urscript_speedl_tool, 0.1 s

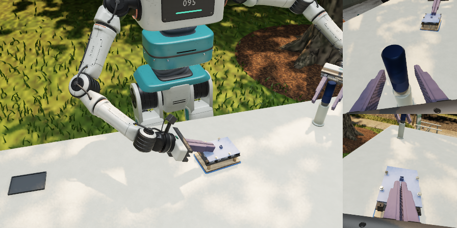R 135 767 830, 84 43 33, 38 -1 -93, 2. L 596 716 1030, -54 51 -67, -77 0 63, 64. Base. Camera 831, 0 60 80, 100 0 0

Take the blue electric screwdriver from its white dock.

speedl(in_tool([0.000, 0.000, 0.000, 0.00, 0.00, 0.00]), a=5) # right
rq_move(243) # right
speedl(in_tool([0.000, 0.000, 0.000, 0.00, 0.00, 0.00]), a=5) # left
rq_move(207) # left
set_base([0.000, 0.000, 0.00])
